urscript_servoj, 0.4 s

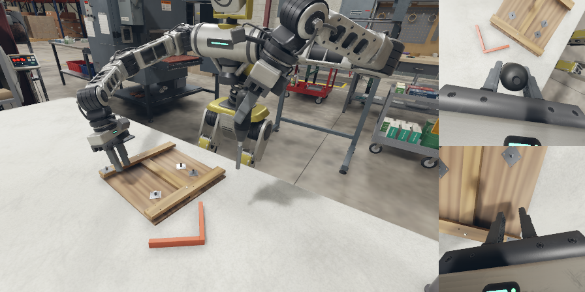R joints 72 14 -82 55 88 -77 -73, 542 -47 81, -8 26 -96, 93 36 2, 27. L joints 92 71 -77 99 111 -87 -45, 441 297 305, 11 -41 -90, -97 -25 0, 36. Torso joints 415. Base. Camera 857 522 481, -73 -49 -48, -58 82 4
servoj([1.2593, 0.2424, -1.4256, 0.9655, 1.5408, -1.3454, -1.2703]) # right
rq_move(193) # right
servoj([1.6139, 1.2423, -1.3423, 1.7326, 1.9434, -1.5235, -0.7796]) # left
rq_move(172) # left
set_torso([0.415])
set_base([0.000, 0.000, 0.0000])

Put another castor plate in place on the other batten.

servoj([1.1647, 0.1125, -1.2992, 0.8099, 1.6627, -1.2649, -1.3143]) # right
servoj([1.6113, 1.2449, -1.3432, 1.7352, 1.9427, -1.5200, -0.7810]) # left
rq_move(195) # left
set_torso([0.417])
set_base([0.000, 0.000, 0.0001])
